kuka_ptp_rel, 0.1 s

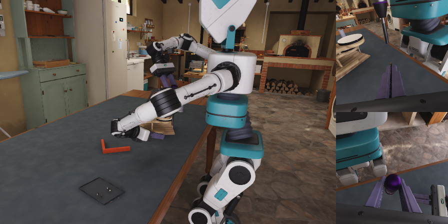R joints 114 4 -104 84 -27 75 95, 288 114 1043, -54 28 -80, 46 89 0, 35. L joints 72 58 -105 84 152 -79 61, 331 183 845, -47 -79 -39, -86 51 0, 2. Torso joints 339. Base. Camera -5 1240 1311, 27 -92 -29, -96 -29 4

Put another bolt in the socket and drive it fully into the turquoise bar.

R: PTP_REL {A1 0.14, A2 0.01, A3 0.10, A4 -0.03, A5 0.08, A6 0.11, A7 0.08}
R: GRIP(25.0)
L: PTP_REL {A1 -2.43, A2 -0.78, A3 2.50, A4 0.95, A5 0.18, A6 0.13, A7 0.83}
L: GRIP(0.0)
SET_torso({t1 -1.4})
